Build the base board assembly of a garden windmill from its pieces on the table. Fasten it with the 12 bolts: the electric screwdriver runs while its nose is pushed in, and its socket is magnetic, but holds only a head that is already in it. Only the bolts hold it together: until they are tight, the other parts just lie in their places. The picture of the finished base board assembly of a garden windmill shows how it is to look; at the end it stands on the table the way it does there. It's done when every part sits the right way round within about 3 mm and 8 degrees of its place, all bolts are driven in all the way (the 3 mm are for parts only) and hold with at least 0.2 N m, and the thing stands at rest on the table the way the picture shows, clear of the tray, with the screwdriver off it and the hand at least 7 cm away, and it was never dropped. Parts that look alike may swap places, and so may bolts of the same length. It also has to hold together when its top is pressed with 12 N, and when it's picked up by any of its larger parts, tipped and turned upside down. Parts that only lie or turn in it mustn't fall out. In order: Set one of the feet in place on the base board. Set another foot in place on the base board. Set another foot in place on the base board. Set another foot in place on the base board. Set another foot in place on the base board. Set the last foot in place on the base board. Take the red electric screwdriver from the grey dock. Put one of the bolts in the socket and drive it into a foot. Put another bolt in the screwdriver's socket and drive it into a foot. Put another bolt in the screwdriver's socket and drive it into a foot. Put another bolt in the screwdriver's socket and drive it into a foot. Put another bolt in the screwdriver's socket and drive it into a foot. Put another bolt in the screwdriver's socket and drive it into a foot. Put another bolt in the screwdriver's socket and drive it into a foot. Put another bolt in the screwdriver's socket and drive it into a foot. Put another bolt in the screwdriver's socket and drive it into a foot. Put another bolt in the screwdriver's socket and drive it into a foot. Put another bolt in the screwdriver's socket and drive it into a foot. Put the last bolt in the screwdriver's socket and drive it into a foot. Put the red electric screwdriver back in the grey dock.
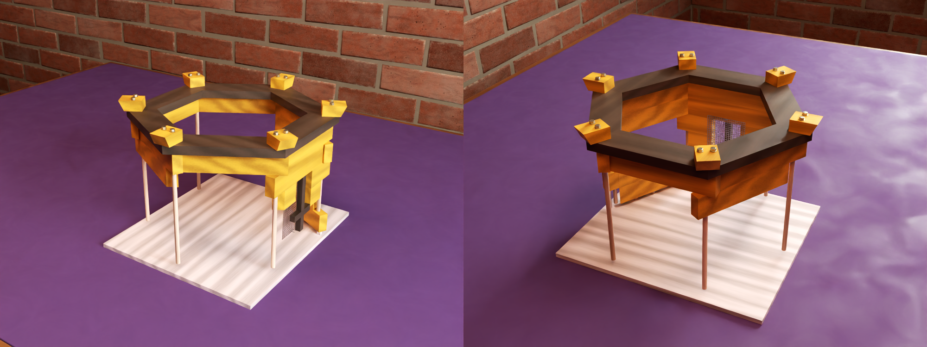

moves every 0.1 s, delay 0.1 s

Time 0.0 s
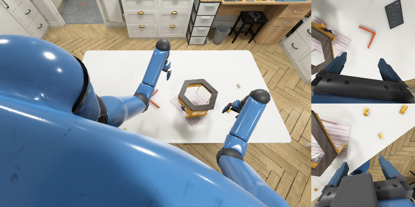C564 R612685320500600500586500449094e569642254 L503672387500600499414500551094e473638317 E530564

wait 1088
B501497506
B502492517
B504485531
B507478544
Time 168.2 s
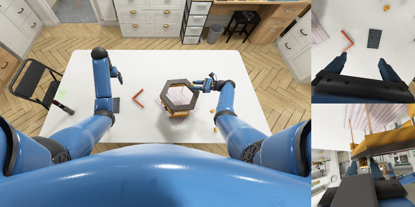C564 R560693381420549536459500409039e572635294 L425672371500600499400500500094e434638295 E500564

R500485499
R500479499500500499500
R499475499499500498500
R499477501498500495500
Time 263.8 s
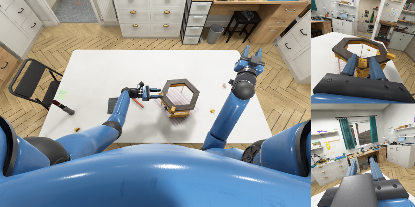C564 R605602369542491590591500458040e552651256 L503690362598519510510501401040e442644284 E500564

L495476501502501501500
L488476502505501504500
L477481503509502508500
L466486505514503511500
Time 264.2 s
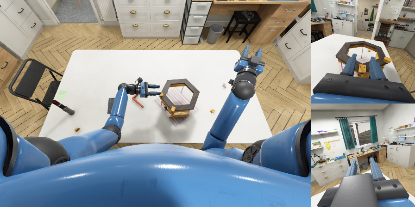C564 R605602369542491590591500458040e552651256 L500680363597523510509507401040e441646279 E500564

L457491508518505515500
L452494510519506517500
L450495511519506518500
L449495511518507519500
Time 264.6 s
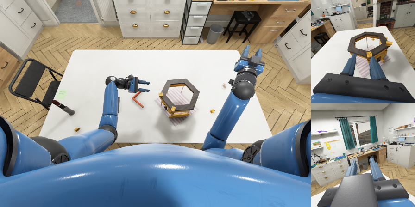C564 R605602369542491590591500458040e552651256 L480676366590542512497534406040e437646279 E500564

L448495511517507520500
L447495511516508520500
L446495511515508521500
L446495512513508521500
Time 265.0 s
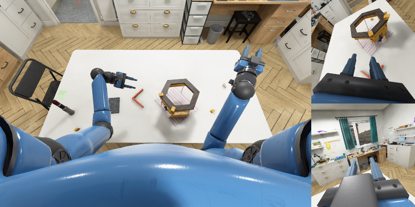C564 R605602369542491590591500458040e552651256 L457674371576563517474553419040e432644283 E500564

L447494512511509521500
L446493512510509521500
L446492511509509521500
L446492510508509522500
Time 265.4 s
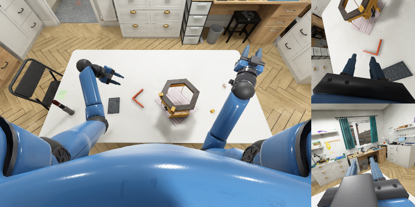C564 R605602369542491590591500458040e552651256 L433671376556580521448553433040e426641289 E500564

L446493509506509522500
L445494509504509521500
L444494510502508521500
L444493509501508521500
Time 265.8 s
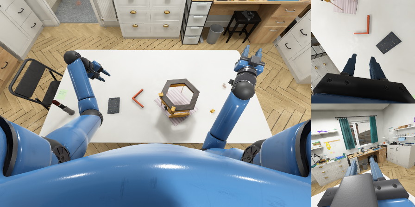C564 R605602369542491590591500458040e552651256 L413669379534591522428541444040e421636295 E500564

L445492509499508521500
L447492508498507519500
L452492508497506517500
L460494508497505515500
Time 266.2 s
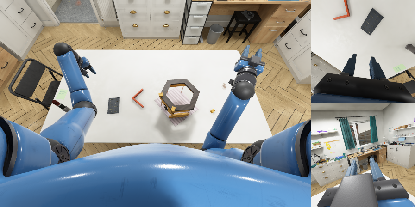C564 R605602369542491590591500458040e552651256 L386665383506598518412514454040e415630301 E500564

L472496506498504510500
L484498503499502506500
L493499502499501503500
hold
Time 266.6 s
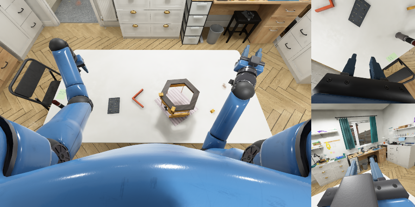C564 R605602369542491590591500458040e552651256 L375663385494599515409501458040e412625306 E500564

hold
hold
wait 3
B500497500
B500492500
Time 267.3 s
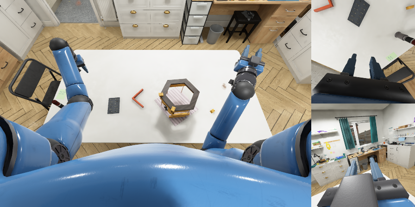C564 R605602369542491590591500458040e552651256 L375664386493599515409500458040e412624306 E500564

B500484500
B500476500
B500469500
B500463499
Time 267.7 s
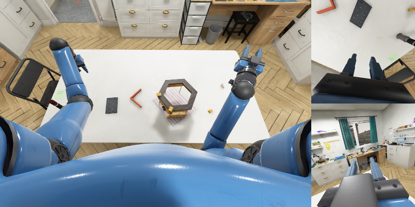C564 R605602369542491590591499458040e554652256 L376664386494599515409501458040e414624306 E500564

B500457499
B500452500
B501447500
B501443500
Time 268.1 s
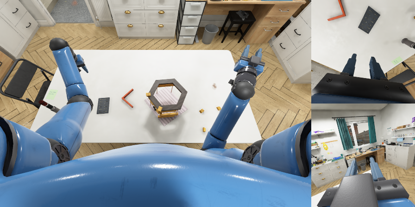C564 R605602369542491590591500458040e552651256 L375664386493599515409500458040e412624306 E500564

B500441500
B500439499
B500437499
B500437500
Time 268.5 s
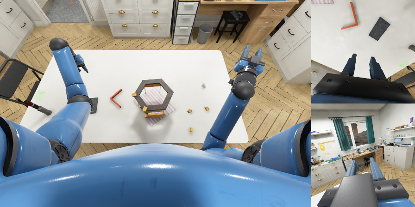C564 R605602369542491590591500458040e552651256 L375664386493599515409500458040e412624306 E500564

B500439500
B501441499
B500443499
B500446500
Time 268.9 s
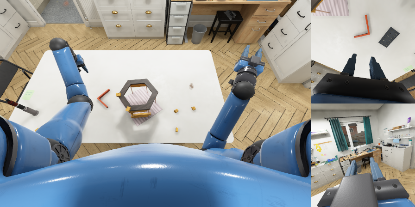C564 R605602369542491590591500458040e551651256 L375663386493599515409500458040e411624307 E500564

B500451500
B501457500
B500463500
B500469500
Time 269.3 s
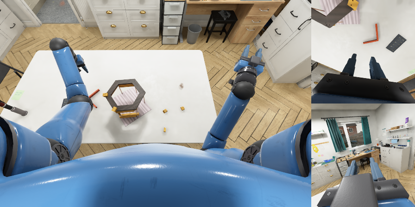C564 R604602369542492590591500458040e551651256 L375663386493599515409500458040e411624306 E500564

B500476500
B500483500
B500491500
hold
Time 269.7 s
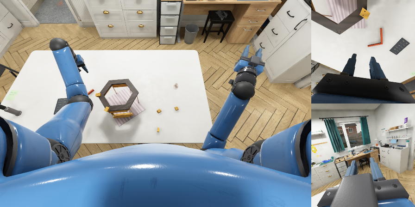C564 R604602369542492590591500458040e551651256 L375663386493599515409500458040e411624306 E500564

hold
hold
hold
hold
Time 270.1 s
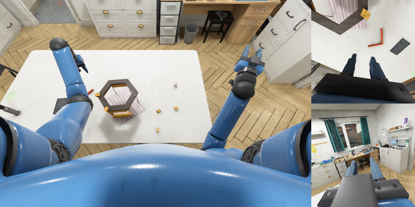C564 R605602369542491590591500458040e552651256 L375664386493599515409500458040e412624306 E500564

hold
hold
hold
hold
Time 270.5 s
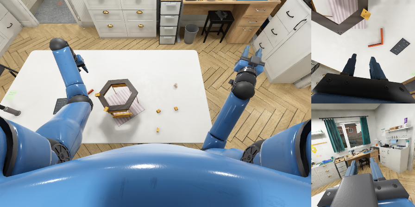C564 R605602369542491590591500458040e551651256 L375663386493599515409500458040e412624306 E500564

hold
hold
hold
hold
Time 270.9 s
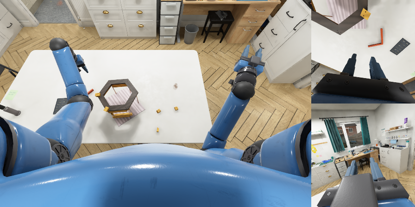C564 R605602369542491590591500458040e552651256 L375664386493599515409500458040e412624306 E500564

hold
hold
hold
hold
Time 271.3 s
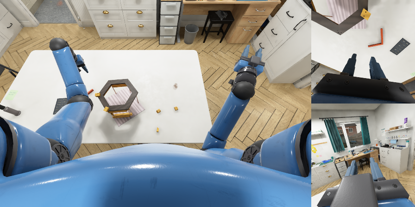C564 R605602369542491590591500458040e552651256 L375663386493599515409500458040e412624306 E500564

hold
hold
hold
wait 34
R500502500 L500502500
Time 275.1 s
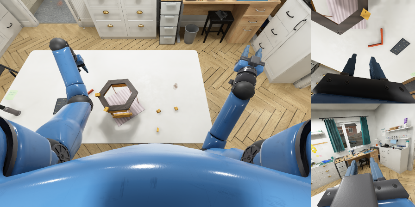C564 R605602369542491590591500458040e552651256 L375664386493599515409500458040e412624306 E500564

R500508500e500508500 L500508500e500508500
R500516500e500518501 L500516499e500518500
R500523500e500525501 L500523500e500525500
R500526500e500528501 L500526501e500528500
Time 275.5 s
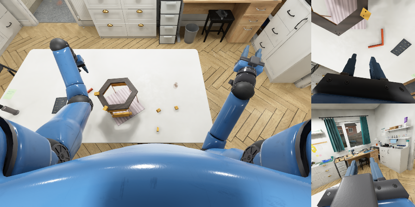C564 R605603369542491590591500458040e552650256 L375664386493599515409500458040e412623306 E500564

R500527500e500529501 L500527500e500529500
R500525499e501529502 L500525499e500529501
R500520499e501526503 L500519500e499525502
R500512499e502519504 L500511500e499517502
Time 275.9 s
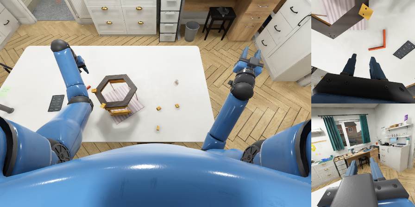C564 R605604369542492590591500458040e551650255 L375665386493599515409500458040e412624306 E500564

hold
hold
hold
hold
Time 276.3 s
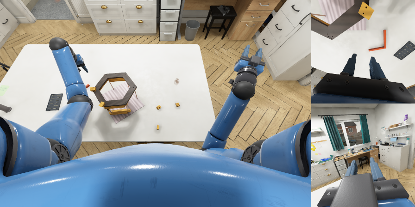C564 R605602369542491590591500458040e552652256 L375663386493599515409500458040e412624306 E500564

hold
R500500500
hold
hold
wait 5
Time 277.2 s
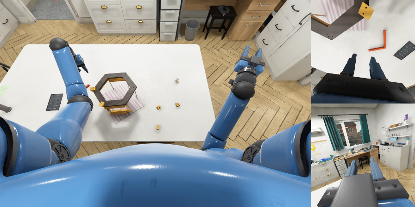C564 R605602369542491590591500458040e552651256 L375663386493599515409500458040e412624306 E500564

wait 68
L502500498500502500491
L507500496499505500500
L515500492498510500500
L524500486497518500500
L533499481497525500500
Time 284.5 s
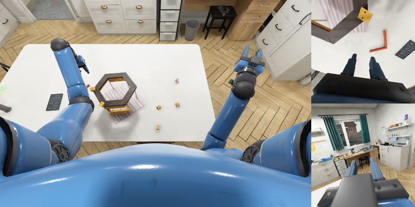C564 R605602369542491590591500458040e552651256 L377664385494599514407500463039e414626305 E500564

L540498478499530501500
L542498476501532502500
L543499475503533503500
L543500475505533504500
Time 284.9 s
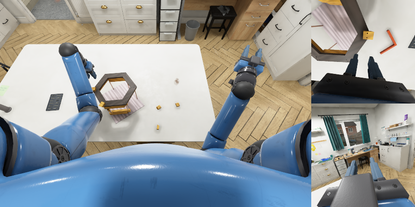C564 R605602369542491590591500458040e552651256 L395663375499599514400497508031e421635297 E500564

L544501476506533505500
L545501477507533505500
L545500477506533505500
L546499476505532505500
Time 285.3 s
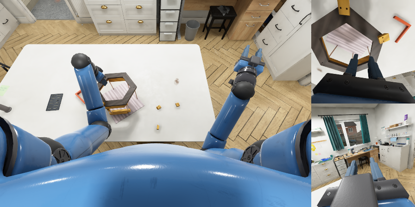C564 R605602369542491590591500458040e552651256 L414663364501597524417487554031e431644282 E500564

L547499475505532504500
L547501474504533504500
L546502475504533504500
L545505476503533503500
